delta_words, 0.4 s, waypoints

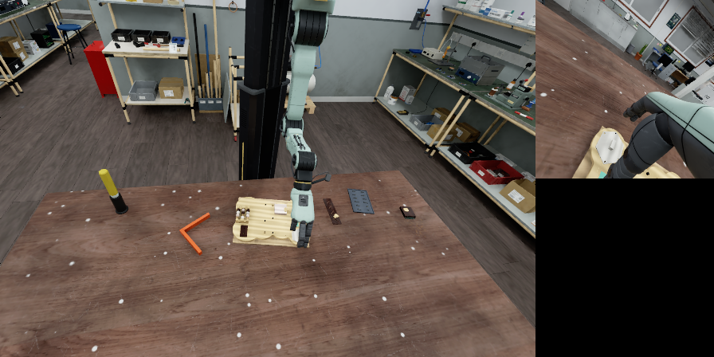R 196 761 548, 0 100 -2, -4 -2 -100, 115, tips 20 -12 148, 31 122 150, 8 124 150, -14 48 80. Base. Camera 1592, 6 68 73, 100 -9 0

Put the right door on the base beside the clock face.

R right 14 away 5 close 10t500508501i500495499m500493500r500500500 B500500500
